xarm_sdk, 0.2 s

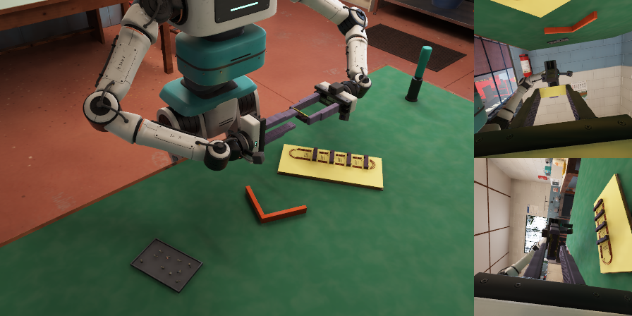R 400 -34 189, 0 100 0, -1 0 -100, 32. L 401 10 190, 0 -100 0, 100 0 0, 58. Base. Camera 1063 -785 854, -59 50 -63, 63 77 1
right.set_servo_cartesian([399.5, -33.7, 189.3, -90.0, 0.3, -0.2])
right.set_gripper_position(214)
left.set_servo_cartesian([400.8, 9.9, 189.7, 139.9, 89.7, 50.1])
left.set_gripper_position(387)
base.move(0.0, 0.0, 0.0)

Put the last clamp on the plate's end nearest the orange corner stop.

right.set_servo_cartesian([400.7, -20.4, 188.6, -90.3, 0.0, -0.5])
left.set_gripper_position(320)
